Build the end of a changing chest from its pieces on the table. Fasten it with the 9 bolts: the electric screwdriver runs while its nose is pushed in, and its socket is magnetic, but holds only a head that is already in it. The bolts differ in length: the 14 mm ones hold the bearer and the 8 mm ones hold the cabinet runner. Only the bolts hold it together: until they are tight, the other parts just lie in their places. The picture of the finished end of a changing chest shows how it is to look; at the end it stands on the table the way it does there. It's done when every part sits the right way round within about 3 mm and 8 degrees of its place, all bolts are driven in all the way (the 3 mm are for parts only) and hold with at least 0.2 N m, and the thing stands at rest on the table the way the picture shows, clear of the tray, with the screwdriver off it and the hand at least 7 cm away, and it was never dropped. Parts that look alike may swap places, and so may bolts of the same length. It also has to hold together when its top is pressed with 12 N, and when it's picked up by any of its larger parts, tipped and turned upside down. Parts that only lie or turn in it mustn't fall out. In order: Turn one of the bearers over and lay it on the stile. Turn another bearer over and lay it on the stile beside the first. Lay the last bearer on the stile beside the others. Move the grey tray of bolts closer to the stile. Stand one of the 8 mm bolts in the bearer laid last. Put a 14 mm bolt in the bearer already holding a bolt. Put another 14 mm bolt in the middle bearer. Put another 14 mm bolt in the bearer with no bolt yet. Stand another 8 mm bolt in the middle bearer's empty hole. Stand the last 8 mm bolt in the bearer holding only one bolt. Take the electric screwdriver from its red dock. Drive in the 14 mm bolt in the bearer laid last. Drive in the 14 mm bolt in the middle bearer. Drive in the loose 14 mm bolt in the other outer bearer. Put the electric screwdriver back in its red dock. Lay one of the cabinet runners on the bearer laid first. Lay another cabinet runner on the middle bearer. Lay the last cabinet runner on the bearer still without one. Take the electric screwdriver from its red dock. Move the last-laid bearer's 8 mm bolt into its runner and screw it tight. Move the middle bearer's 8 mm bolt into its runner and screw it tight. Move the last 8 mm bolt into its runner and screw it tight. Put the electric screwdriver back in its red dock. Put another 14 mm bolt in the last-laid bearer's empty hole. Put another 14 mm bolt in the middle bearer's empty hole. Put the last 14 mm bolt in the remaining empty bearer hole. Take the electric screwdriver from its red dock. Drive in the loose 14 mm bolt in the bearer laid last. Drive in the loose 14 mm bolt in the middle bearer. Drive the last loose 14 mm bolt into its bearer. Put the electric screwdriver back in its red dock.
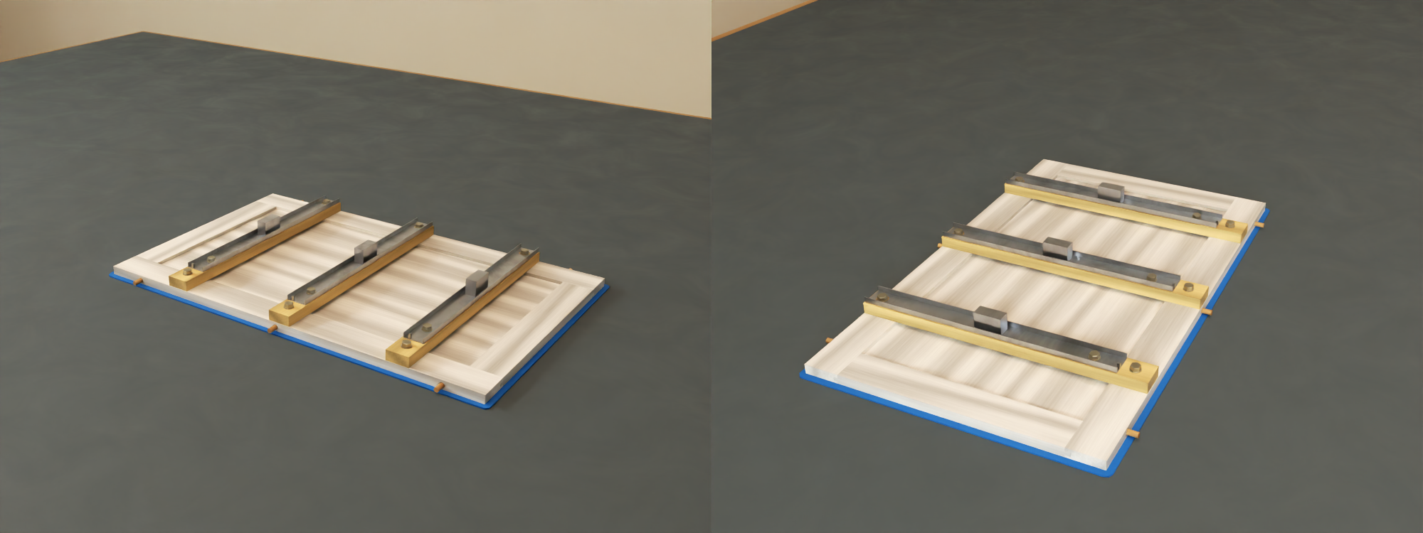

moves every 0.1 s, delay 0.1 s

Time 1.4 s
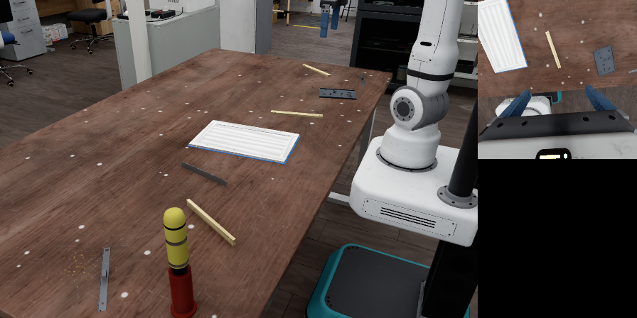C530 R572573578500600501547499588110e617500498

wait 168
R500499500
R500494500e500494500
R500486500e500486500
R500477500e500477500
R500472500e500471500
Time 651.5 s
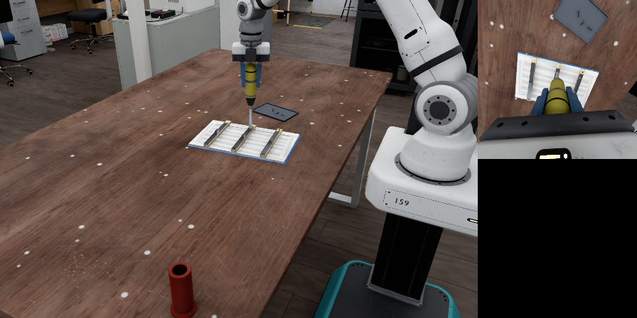C530 R509607550501600498600499495034e566503495

hold
hold
hold
hold
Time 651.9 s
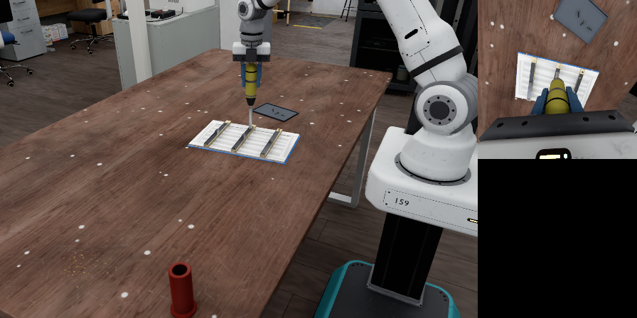C530 R509607550501600498600499495034e567502495

hold
hold
hold
hold
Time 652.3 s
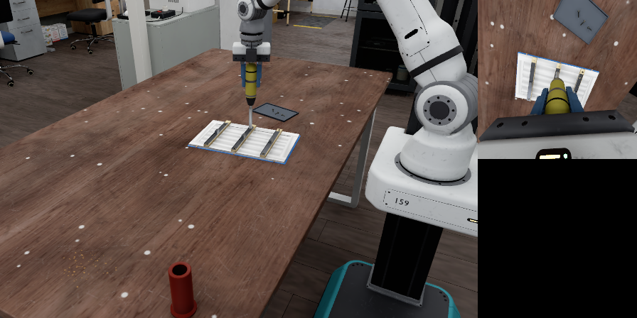C530 R509607550501600498600499495034e567502495

hold
hold
hold
hold
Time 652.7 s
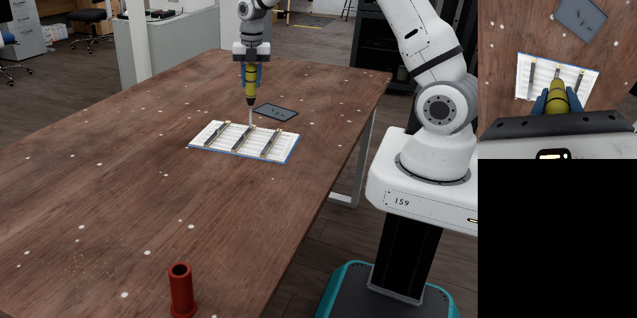C530 R509607550501600498600499495034e567502495

hold
hold
hold
hold
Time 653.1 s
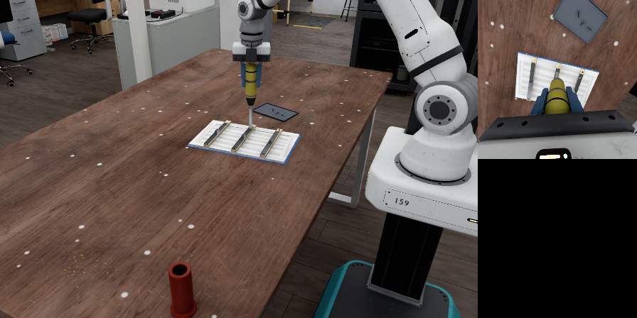C530 R509607550501600498600499495034e567502495

hold
hold
R500501501
R500502501500500500500
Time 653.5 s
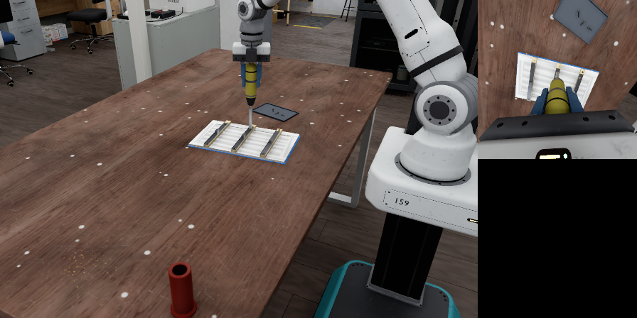C530 R509607550501600498600499495034e567502495

R500503501
R500504501
hold
hold
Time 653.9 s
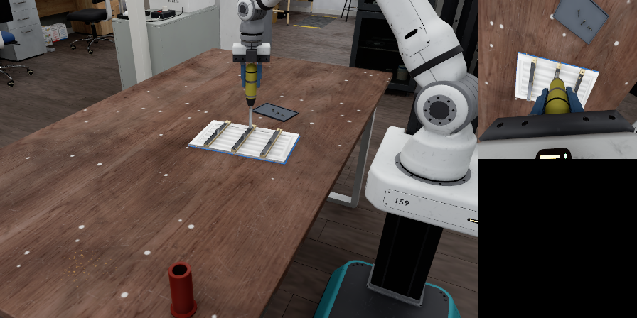C530 R509608550501600497600499495034e566503495

R501503500
hold
hold
R500503501
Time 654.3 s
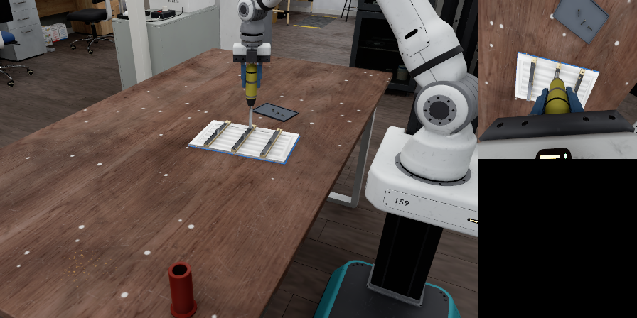C530 R509608550500600497600500495034e566503495

hold
hold
hold
R499503501
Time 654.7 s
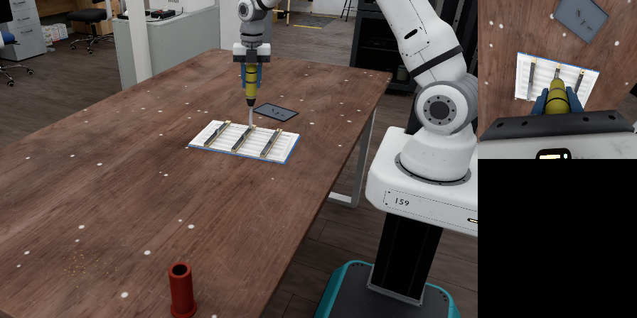C530 R509608550500600497600500495034e566503495

R499504501
hold
R500504500
R500504500
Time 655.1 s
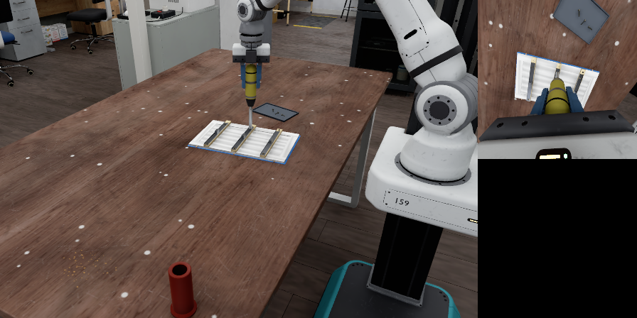C530 R509608550501600497600499495034e566503495

hold
hold
hold
R500504501
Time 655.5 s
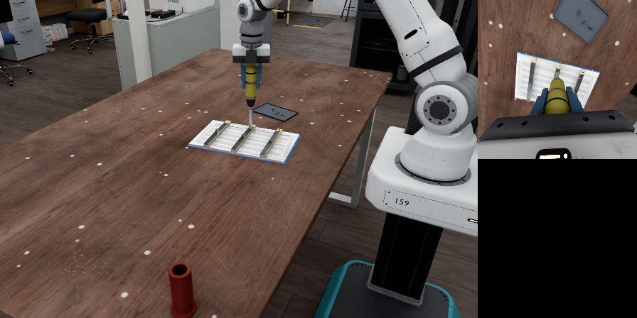C530 R509608550501600497600499495034e566503495

hold
R500504501
hold
R500504501
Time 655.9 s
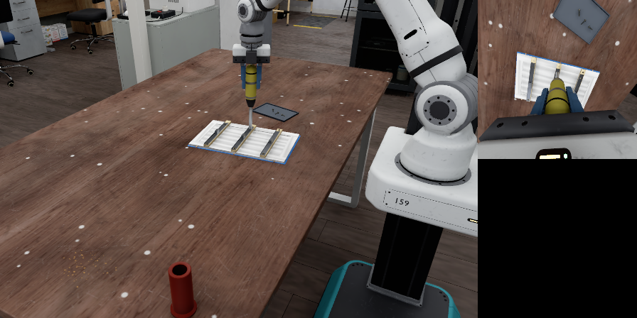C530 R509609550501600497600499495034e566503496

hold
R500505501
hold
hold
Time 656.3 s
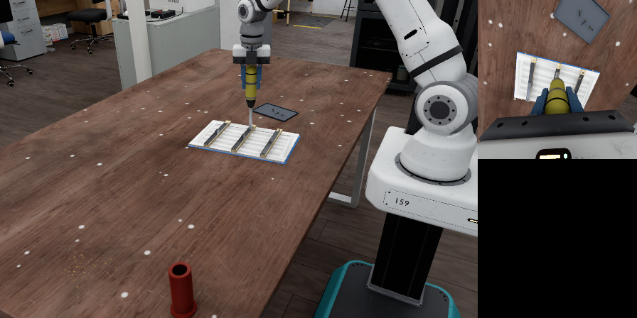C530 R509609550500600497600499496034e566503496

hold
hold
hold
hold
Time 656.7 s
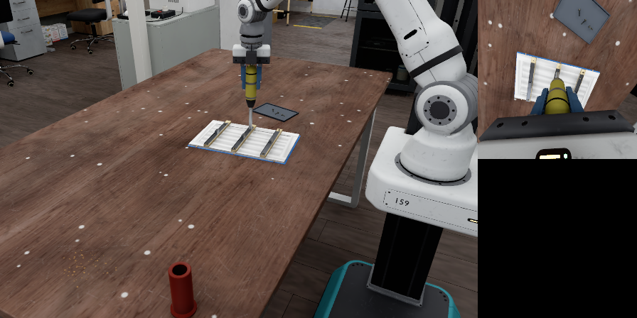C530 R509609550500600497600499495034e566503496

hold
hold
hold
hold
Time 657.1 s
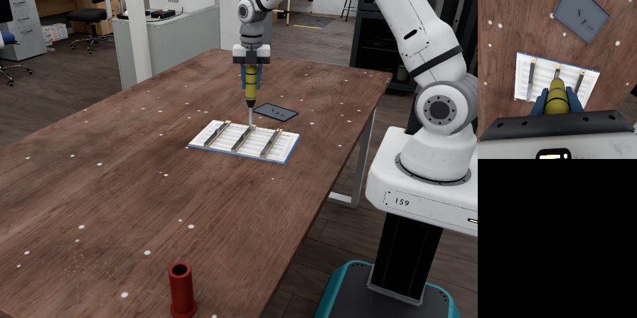C530 R509609550500600497600499495034e566503496

hold
hold
hold
hold
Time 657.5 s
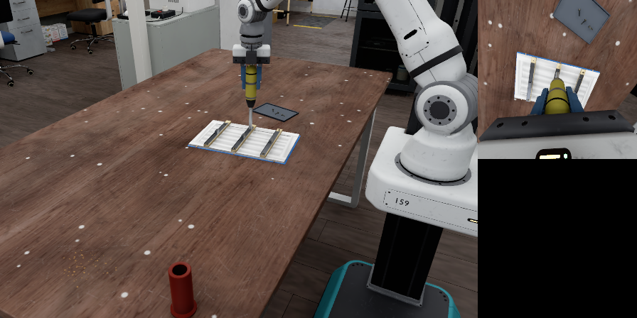C530 R509609550500600497600499495034e566503496

hold
hold
hold
hold
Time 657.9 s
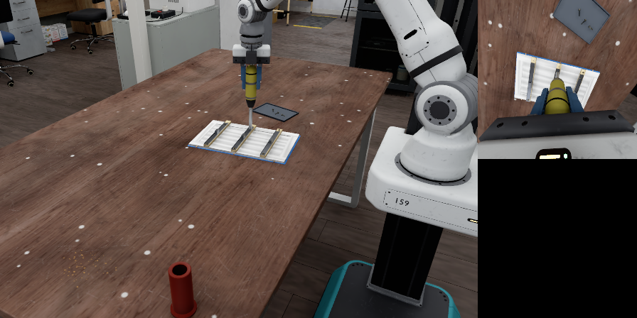C530 R509609550500600497600499495034e566503496

hold
hold
R500502500
R499493500
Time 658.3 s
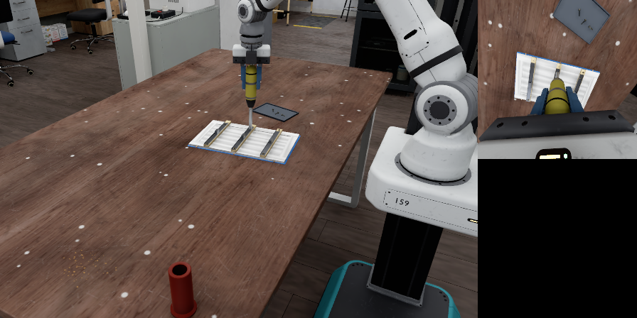C530 R509609550500600497600499495034e566503496

R499486499
R499488499
hold
R500498500
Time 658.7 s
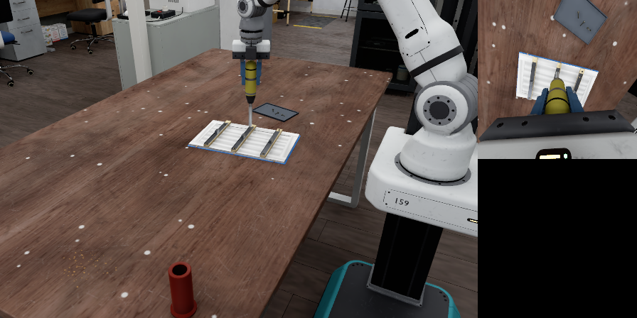C530 R509605550501600498600499495034e567502494

hold
hold
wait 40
R503497500
R510493499
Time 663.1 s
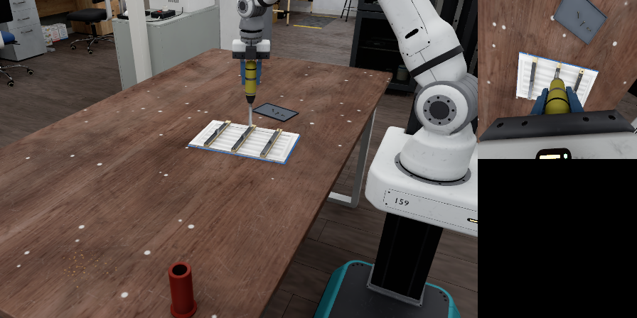C530 R509605550501600498600499495034e567502494

R521490498
R536492497
R545496496
R544501494
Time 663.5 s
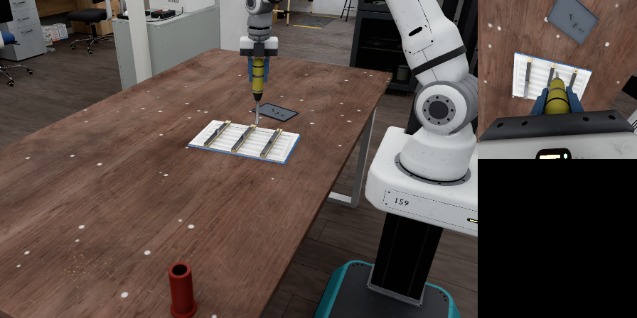C530 R517603549500600498600500495034e572498492

R535504494
R523507496
R514506498
R506503499501500500500
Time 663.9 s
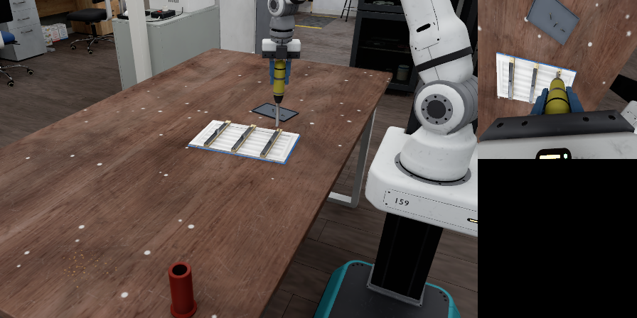C530 R531605547500600498600500495034e580493489

hold
hold
hold
hold
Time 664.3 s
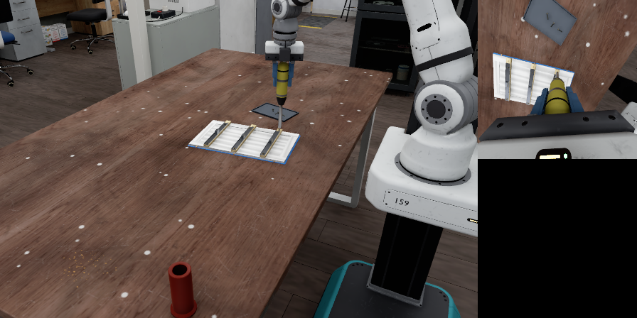C530 R533606547500600499600500495034e581493489

hold
R500499500
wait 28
R500500500
R499502500
R499503499
R499502499
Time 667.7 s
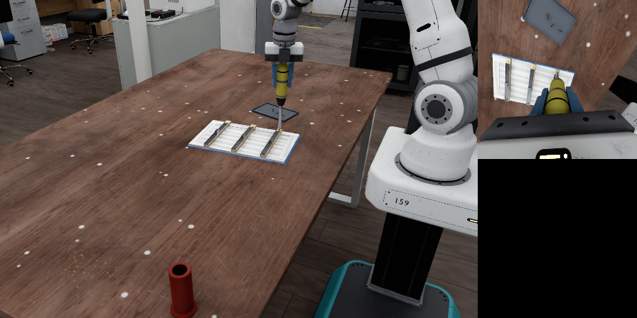C530 R533607547500600499600500495034e580493489

hold
hold
R500500501
hold
R500500500
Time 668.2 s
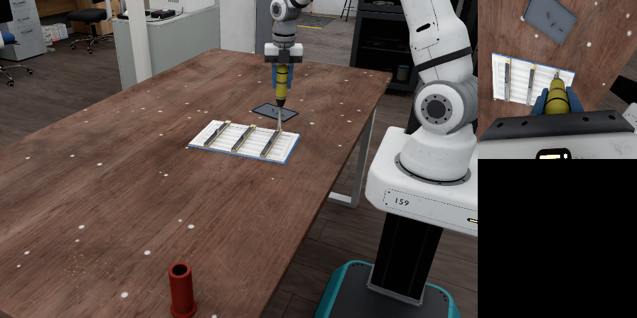C530 R533607547500600499600500495034e580493490

R500501500
R500502499
hold
R501503499
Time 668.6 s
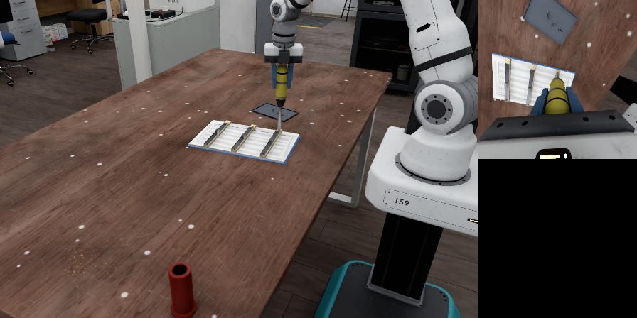C530 R532607547500600499600500495034e580493490

R501504499
hold
R501504499
hold
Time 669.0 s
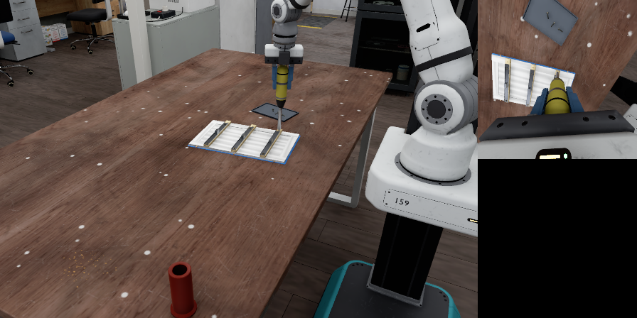C530 R533608547500600499600500495034e580493490

R500504500
hold
hold
hold
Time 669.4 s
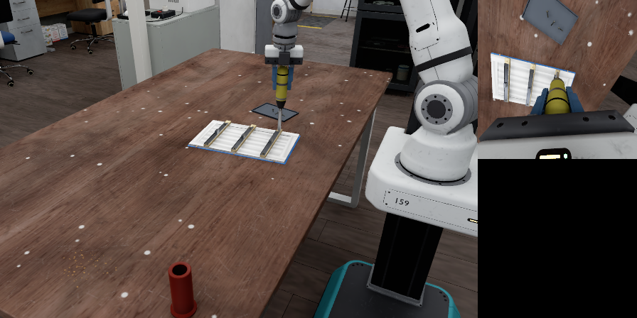C530 R533609547500600498600500495034e580494490

hold
R501502500
R501500500
R501499501
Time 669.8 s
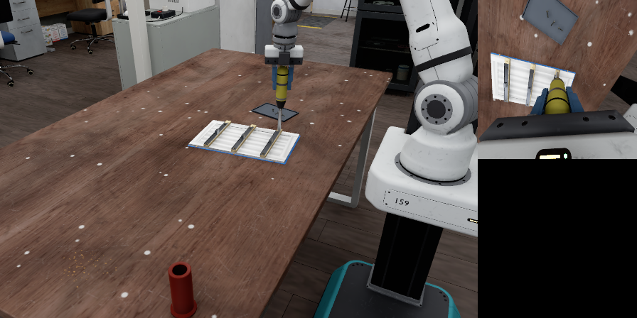C530 R533608547500600498600500495034e580494490

R500499501
hold
hold
hold
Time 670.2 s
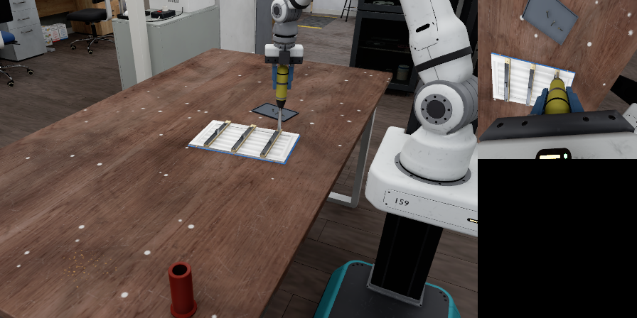C530 R533608547500600498600500495034e580494490

hold
hold
hold
hold
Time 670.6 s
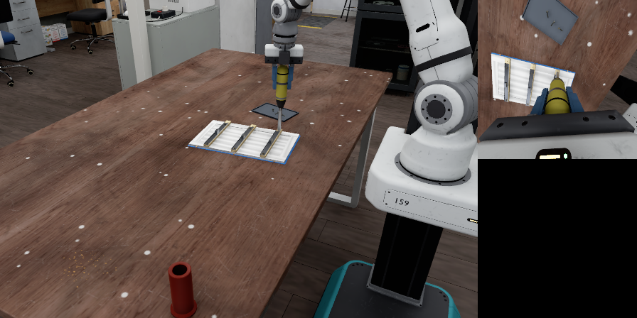C530 R533608547500600498600500495034e580494490

hold
hold
hold
hold
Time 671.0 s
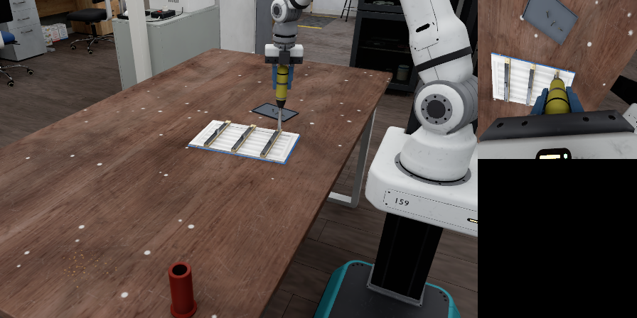C530 R533608547500600498600500495034e580494490

hold
R500499501
hold
hold
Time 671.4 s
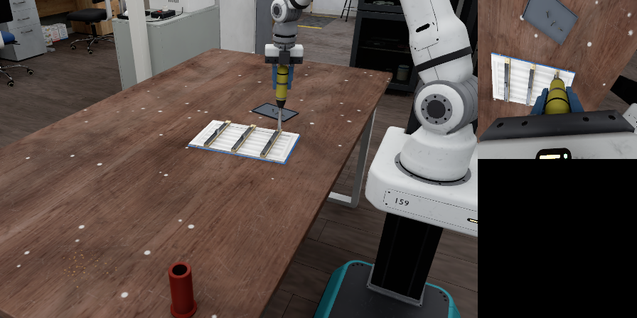C530 R533608547500600498600500495034e580494490

hold
hold
hold
hold
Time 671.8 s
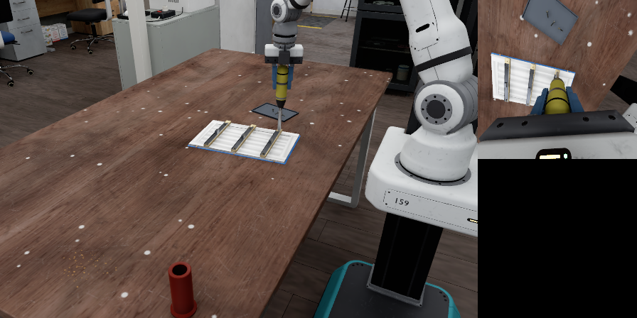C530 R533608547500600498600500495034e580494490

hold
hold
hold
hold
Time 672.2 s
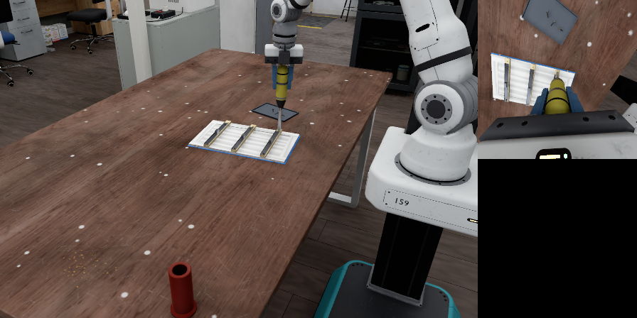C530 R533608547500600498600500495034e580494490

hold
hold
hold
hold
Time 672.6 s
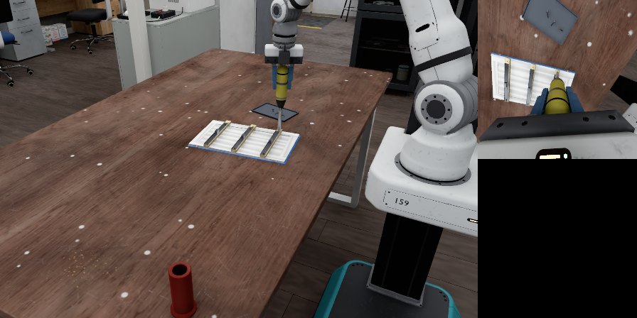C530 R533608547500600498600500495034e580494490

hold
hold
hold
hold
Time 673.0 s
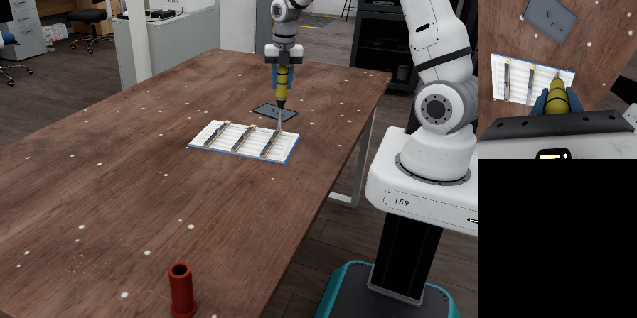C530 R533608547500600498600500495034e580494490

R501499501
R501498501500500500500
R501497502
R501496501
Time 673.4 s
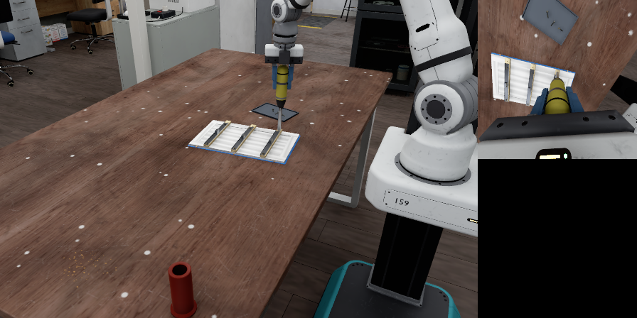C530 R533608548500600498600500495034e580494491

R501495501
R501495500
R500494500
R500494500
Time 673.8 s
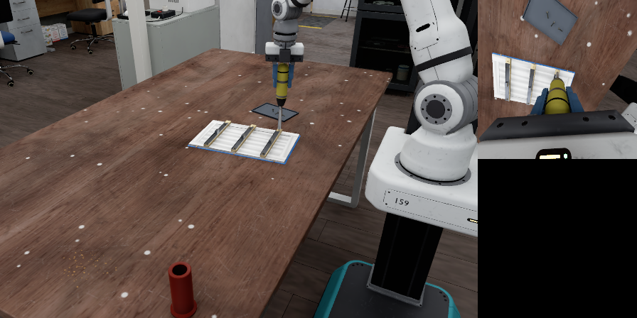C530 R533607548499600497600500495034e580493490

R500494500
R499494499
R498495496
R497496492
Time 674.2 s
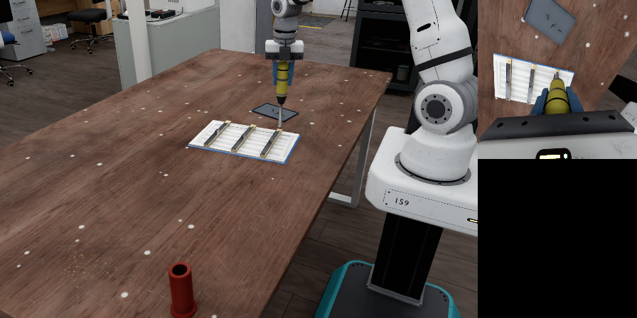C530 R533605548500600498600500495034e581493489

R496498490
R495498489
R496499491
R498500493
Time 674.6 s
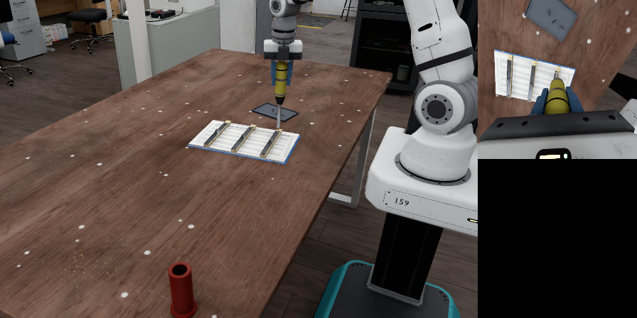C530 R531604544500600498600500495034e581492487

R500500496
hold
hold
hold
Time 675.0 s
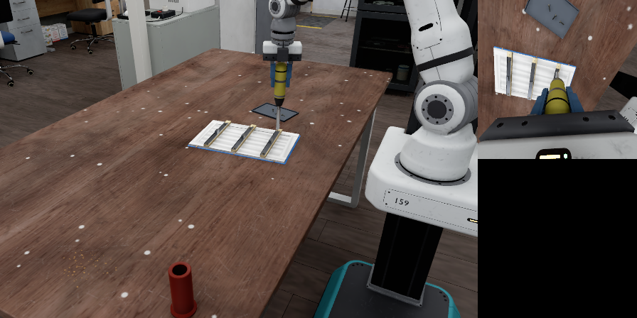C530 R531604542500600498600500495034e581492486

hold
hold
hold
hold
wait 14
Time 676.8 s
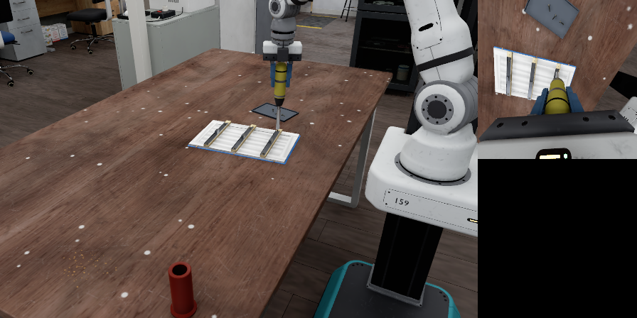C530 R531604542500600498600500495034e581492486

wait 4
R499500499
R498502497
R498502497
R499501498
R500500500
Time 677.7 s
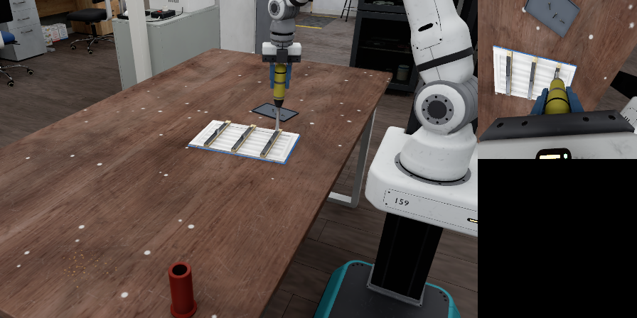C530 R530605542500600498600500495034e580492486

R501501500
hold
R500500500
R500499500
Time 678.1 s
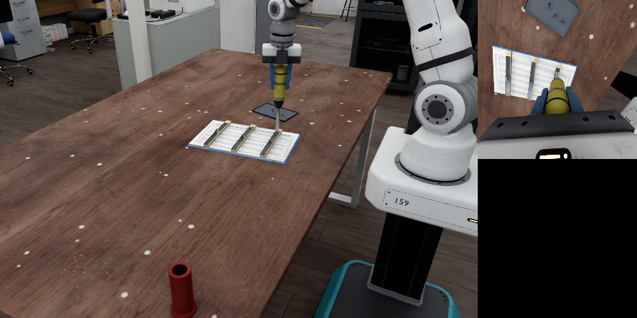C530 R530606542500600498600500495034e580492487

hold
hold
hold
hold
